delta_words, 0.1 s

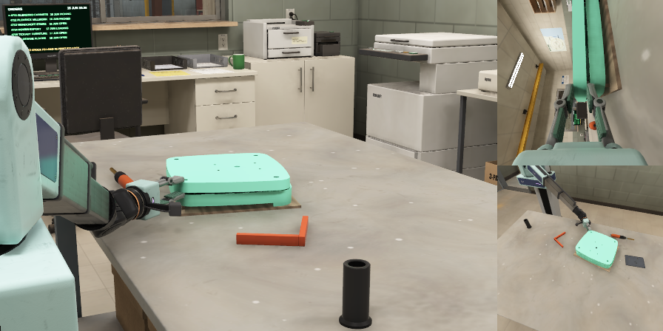R -163 414 1521, 54 0 84, 0 100 0, 22. Base. Camera 473, 0 23 97, 100 1 0

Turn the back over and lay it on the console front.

R down 1 tipaway 0 open 14 B500500500
